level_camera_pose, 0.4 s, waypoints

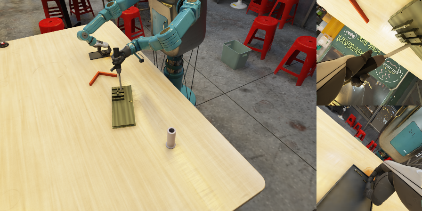R -378 832 1357, 12 99 4, 95 -12 28, 0, tips 17 39 107, 19 52 108, 6 43 74. L -223 622 926, -9 -9 -99, 98 -19 -8, 0, tips 67 -95 78, 21 -32 72, 5 -29 60. Base. Camera 833, 0 71 71, 100 -1 0
R405708589512599504595488528000t500500500i500500500m500500500 L444655482491491401598481492000t500500500i500500500m500500500 B500500500

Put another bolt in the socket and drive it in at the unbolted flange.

R406708589t501502497i501496497m501500497 L444655482491492401598481492000t498500502i500500493m500494497
